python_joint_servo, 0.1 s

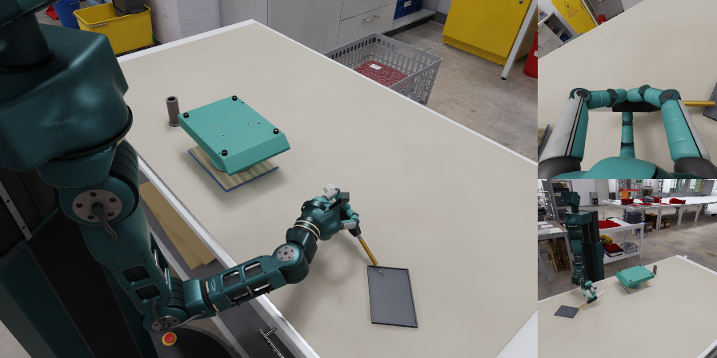R joints -34 0 108 87 -49 72, 403 391 85, 45 80 -40, 36 -57 -74, 16, tips 0 -9 144, 6 4 144, -29 17 153. Torso joints 546. Base. Camera 450 -329 813, -25 70 -67, 94 33 1
arm.servo_j([-0.597, 0.003, 1.881, 1.517, -0.847, 1.260])
arm.gripper.move(0.016)
arm.move_thumb(0.000, -0.009, 0.144)
arm.move_index(0.006, 0.004, 0.144)
arm.move_middle(-0.029, 0.017, 0.153)
torso.move(0.546)
base.move(0.000, 0.000, 0.000)

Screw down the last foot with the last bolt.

arm.servo_j([-0.651, 0.001, 1.884, 1.478, -0.727, 1.255])
arm.gripper.move(0.002)
arm.move_thumb(0.000, -0.004, 0.141)
arm.move_index(-0.007, -0.003, 0.134)
arm.move_middle(0.010, -0.005, 0.129)
